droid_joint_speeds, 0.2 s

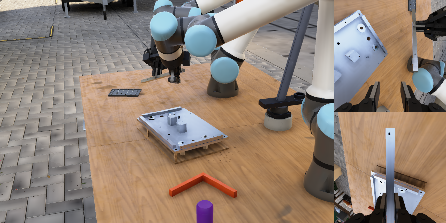R joints -19 -28 142 118 57 -131, 403 -259 941, 24 50 -84, -87 -28 -41, 11. L joints 19 1 113 109 45 -9, 385 -12 1004, -30 -64 -71, -30 -64 71, 34. Camera 708 1235 1393, -21 -90 -38, -97 24 -4

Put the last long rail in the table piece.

[0.64, 0.22, 0.05, 0.79, -0.13, -0.17, 1.00, 0.00, 0.00, 0.00, 0.00, 0.00, 0.00, 0.60]
